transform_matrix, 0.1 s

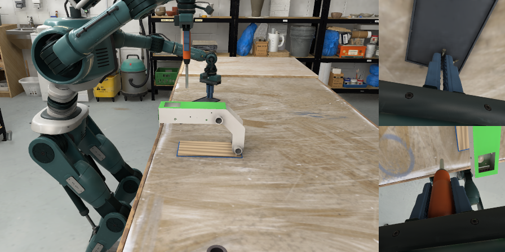R 433 13 364, 0 0 -100, 0 -100 0, 29. L 539 488 23, 0 0 -100, -82 57 1, 6. Base. Camera 487 -1218 560, -3 92 -39, 100 4 0
right matrix: 1.000 -0.002 0.002 0.433 -0.002 -1.000 0.000 0.013 0.002 0.000 -1.000 0.364; gripper: 0.029
left matrix: -0.571 -0.821 -0.005 0.539 -0.821 0.571 0.002 0.488 0.001 0.005 -1.000 0.023; gripper: 0.006
base: 0.000 0.000 0.000

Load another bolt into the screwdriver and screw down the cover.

right matrix: 1.000 -0.002 0.002 0.433 -0.002 -1.000 0.000 0.013 0.002 0.000 -1.000 0.365; gripper: 0.000
left matrix: -0.571 -0.821 -0.004 0.539 -0.821 0.571 0.002 0.487 0.001 0.004 -1.000 0.018; gripper: 0.008
